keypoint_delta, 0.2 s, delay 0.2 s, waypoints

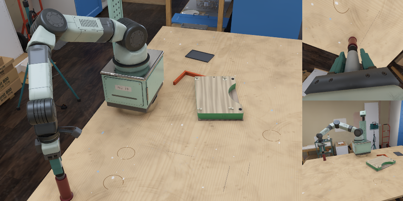R -349 824 798, 0 100 0, 26 0 -96, 46. Camera 1749, -3 58 81, 100 5 0

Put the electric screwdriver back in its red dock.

R500499501499500506502500494
